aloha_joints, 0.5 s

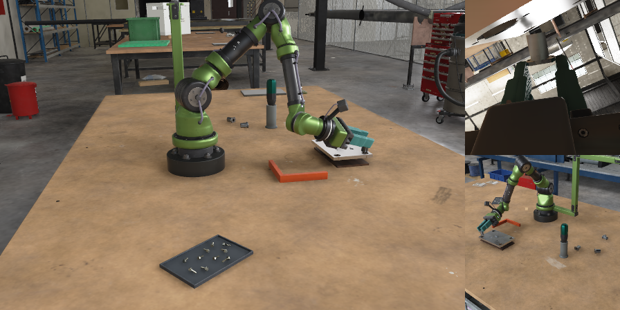R joints -13 45 -36 132 127 88 19, 483 -81 838, 95 11 -31, -2 96 28, 29. Camera -70 -1216 1199, 14 94 -32, 99 -15 -2
[-0.230, 0.787, -0.634, 2.302, 2.224, 1.530, 0.329, 0.31]

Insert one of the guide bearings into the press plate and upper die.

[-0.219, 0.812, -0.626, 2.292, 2.222, 1.550, 0.319, 0.00]
